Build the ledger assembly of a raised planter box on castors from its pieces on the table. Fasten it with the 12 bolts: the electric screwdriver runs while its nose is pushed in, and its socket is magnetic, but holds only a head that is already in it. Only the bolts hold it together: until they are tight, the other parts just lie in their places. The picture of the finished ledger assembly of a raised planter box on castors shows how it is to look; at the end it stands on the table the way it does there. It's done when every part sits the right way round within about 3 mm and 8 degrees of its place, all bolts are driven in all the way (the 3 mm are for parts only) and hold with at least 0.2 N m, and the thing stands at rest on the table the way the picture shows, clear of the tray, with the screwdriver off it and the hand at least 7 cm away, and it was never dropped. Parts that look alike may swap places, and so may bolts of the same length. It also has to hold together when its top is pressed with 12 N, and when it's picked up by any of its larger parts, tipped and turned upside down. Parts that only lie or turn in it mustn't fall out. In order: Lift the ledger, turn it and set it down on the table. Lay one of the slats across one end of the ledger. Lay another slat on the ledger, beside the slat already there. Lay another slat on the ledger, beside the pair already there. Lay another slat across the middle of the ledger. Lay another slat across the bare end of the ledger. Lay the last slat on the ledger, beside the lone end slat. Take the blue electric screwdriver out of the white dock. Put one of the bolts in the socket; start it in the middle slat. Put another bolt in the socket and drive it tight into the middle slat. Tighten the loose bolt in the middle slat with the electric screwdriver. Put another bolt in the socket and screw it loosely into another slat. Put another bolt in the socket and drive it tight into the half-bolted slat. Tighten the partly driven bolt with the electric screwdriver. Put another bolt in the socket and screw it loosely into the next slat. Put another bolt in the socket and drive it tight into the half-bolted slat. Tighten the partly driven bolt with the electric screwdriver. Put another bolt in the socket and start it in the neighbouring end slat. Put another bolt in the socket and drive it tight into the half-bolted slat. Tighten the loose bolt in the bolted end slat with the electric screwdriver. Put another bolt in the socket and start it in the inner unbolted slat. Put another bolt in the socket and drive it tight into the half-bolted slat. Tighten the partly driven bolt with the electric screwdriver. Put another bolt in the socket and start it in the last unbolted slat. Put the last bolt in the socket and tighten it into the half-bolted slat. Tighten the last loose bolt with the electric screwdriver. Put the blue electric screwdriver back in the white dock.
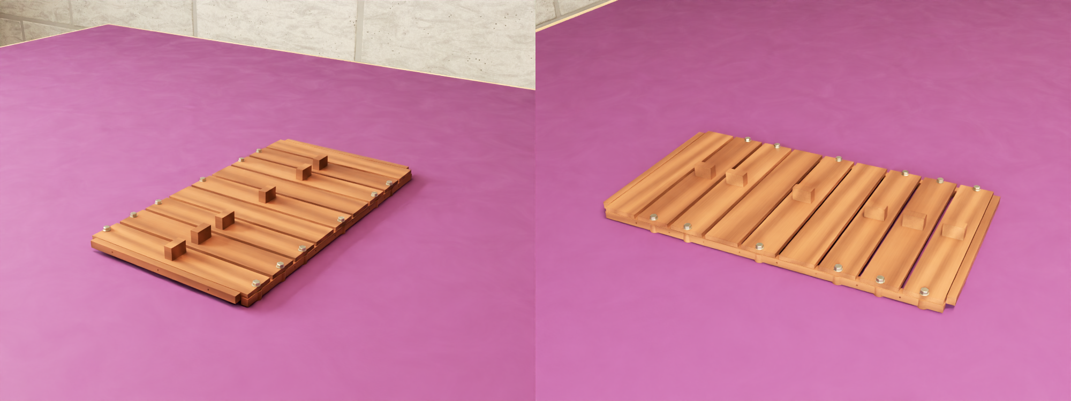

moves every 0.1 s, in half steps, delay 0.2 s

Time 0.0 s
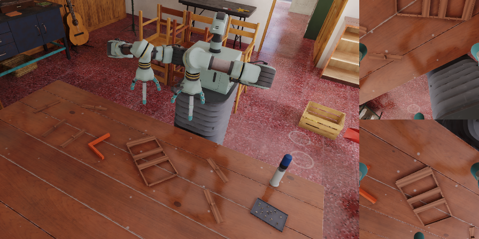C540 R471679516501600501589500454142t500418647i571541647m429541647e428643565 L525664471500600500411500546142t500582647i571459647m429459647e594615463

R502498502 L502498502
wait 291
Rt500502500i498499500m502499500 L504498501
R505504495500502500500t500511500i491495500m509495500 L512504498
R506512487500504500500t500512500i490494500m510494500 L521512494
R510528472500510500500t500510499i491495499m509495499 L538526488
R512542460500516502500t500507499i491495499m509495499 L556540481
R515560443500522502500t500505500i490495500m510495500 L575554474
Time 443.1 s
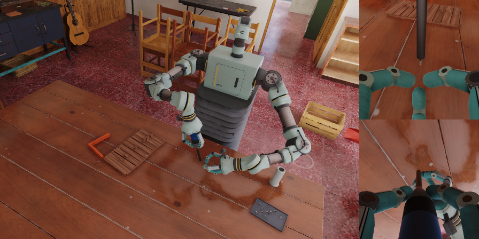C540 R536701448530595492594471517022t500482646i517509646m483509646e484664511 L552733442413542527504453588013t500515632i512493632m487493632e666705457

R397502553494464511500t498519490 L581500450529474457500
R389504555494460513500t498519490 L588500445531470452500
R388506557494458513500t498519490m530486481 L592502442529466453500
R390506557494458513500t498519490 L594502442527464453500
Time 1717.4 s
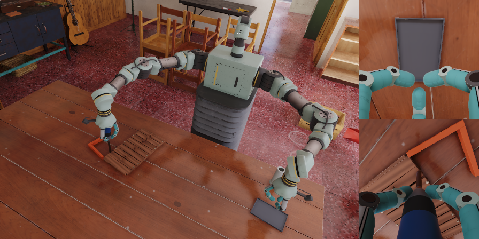C540 R428718469498600500521501598021t500482646i517509646m483508646e467650530 L623726390500600500492500400014t500515633i513492633m487492633e668654444

R505494507t498519490
R505494507t498519490
R505494507t498519490
Rt498519490
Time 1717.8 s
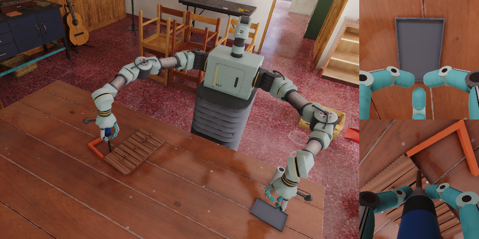C540 R428717469498600500521501598021t500482646i517508646m483508646e467650530 L623726390500600500492500400014t500515633i513492633m487492633e668654444

R505496505t498519490
R503498506t498519490
R503500506t498519490
R503502506t498519490
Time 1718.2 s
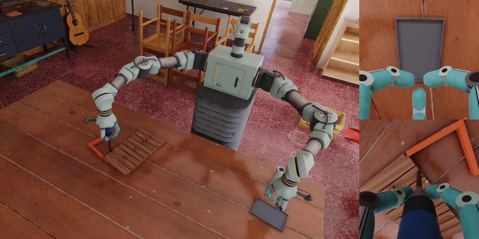C540 R429718469498600500521501598021t500482646i517509646m483508646e466649531 L623726390500600500492500400014t500515633i513492633m487492633e668654444

Rt498519490
Rt498519490
Rt498519490
Rt498519490
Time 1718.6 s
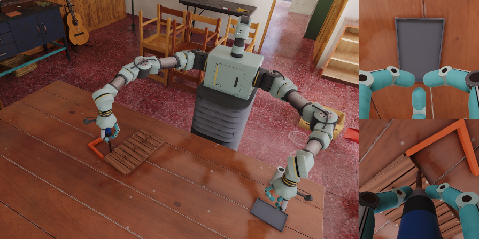C540 R429718469498600500521501598021t500482646i517508646m483508646e466650531 L623726390500600500492500400014t500515633i513492633m487492633e668654444

Rt498519490
Rt498519490
Rt498519490
Rt498519490
Rt498519490
R503498504t498519490
Rt498519490
Rt498519490
Rt498519490
Rt498519490
Rt498519490
Rt498519490
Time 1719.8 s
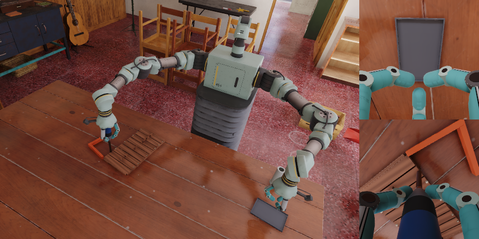C540 R429718469498600500521501598021t500482646i517509646m483508646e466650531 L623726390500600500492500400014t500515633i513492633m487492633e668654444

Rt498519490
Rt498519490
Rt498519490
Rt498519490
Rt498519490
Rt498519490
Rt498519490
Rt498519490
Rt498519490
Rt498519490
Rt498519490
Rt498519490
Rt498519490
Rt498519490
Rt498519490
Rt498519490
Rt498519490
Rt498519490
Rt498519490
Rt498519490i472487481
Rt498519490
Rt498519490
Rt498519490
Rt498518490
Rt498518490
Rt498519490
Rt498519490
Rt498519490
Rt498518490
Rt498518490
Rt498519490
Rt498519490
Rt498519490
Rt498518490
Rt498518490
Rt498519490
Rt498519490
Rt498519490
Rt498518490
Rt498518490
Rt498519490
Rt498519490
Rt498519490
Rt498518490
Rt498518490
Rt498518490
Rt498519490
Rt498519490
Rt498518490
Rt498518490
Rt498518490
Rt498519490
Rt498519490
Rt498518490
Rt498518490
Rt498518490
Rt498519490
Rt498519490
Rt498518490
Rt498518490
Rt498518490
Rt498518490
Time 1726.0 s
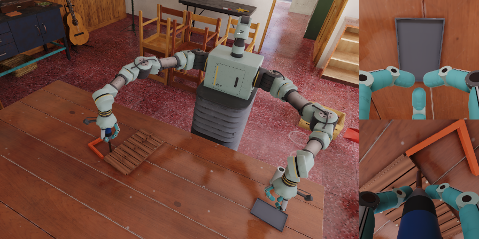C540 R429718469498600500521501598021t500482646i517509646m483508646e466650531 L623726390500600500492500400014t500515633i513492633m487492633e668654444

Rt498519490
Rt498518490
Rt498518490
Rt498518490
R503502506t498518490
R503506506t498518490
R503508506t498518490m529486479
R503510504t498518490
Rt498518490
Rt498518490m529486480
Rt498518490i472486481m528486480
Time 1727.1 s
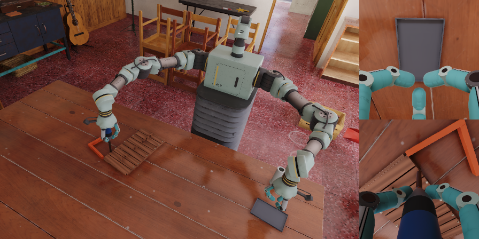C540 R429719469498600499521501598021t500482645i517509646m484508646e466650531 L623726390500600500492500400014t500515633i513492633m487492633e668654444

Rt498518490
R503508506t498518491m529486480
Rt498518491
Rt498518491
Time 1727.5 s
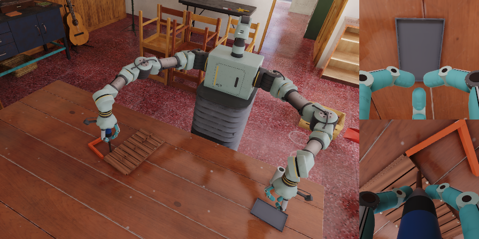C540 R429719469498600500521501598021t500482645i517509646m484508646e466651530 L623726390500600500492500400014t500515633i513492633m487492633e668654444

R501506504t498518490m529486479
Rt498518490
Rt498518490m528486480
Rt498518490
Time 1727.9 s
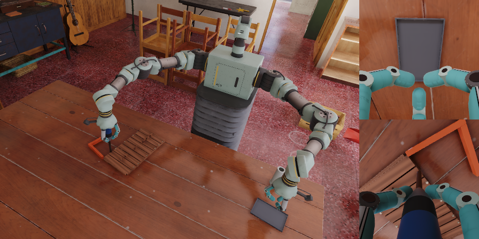C540 R429719469498600500521501598021t500482646i517508646m484508646e466651530 L623726390500600500492500400014t500515633i513492633m487492633e668654444

R503508506t498518490
Rt498518490
Rt498518491m529486480
Rt498518490m529486479
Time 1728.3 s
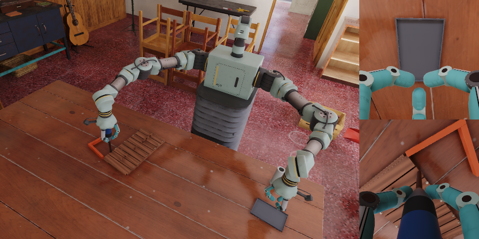C540 R429719469498600500521501598021t500482645i517508646m484508646e466651530 L623726390500600500492500400014t500515633i513492633m487492633e668654444

Rt498518490
R501508504t498518491m529486480
Rt498518490m528486480
Rt498518490
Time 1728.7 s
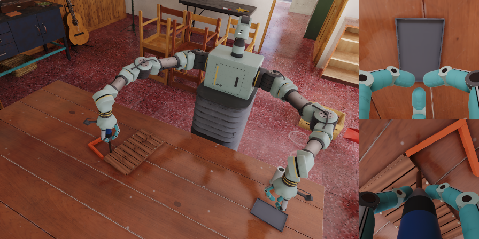C540 R429720469498600500521501598021t500482645i517508646m484508646e466651530 L623726390500600500492500400014t500515633i513492633m487492633e668654444

Rt498518490
Rt498518490
Rt498518490
Rt498518490
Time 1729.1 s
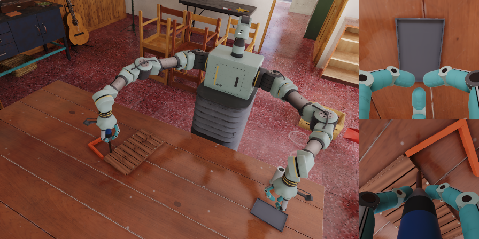C540 R429720469498600500521501598021t500482645i517509646m484508646e466651530 L623726390500600500492500400014t500515633i513492633m487492633e668654444

R503508506t498518490
Rt498518490
Rt498518491
Rt498518490m529486479
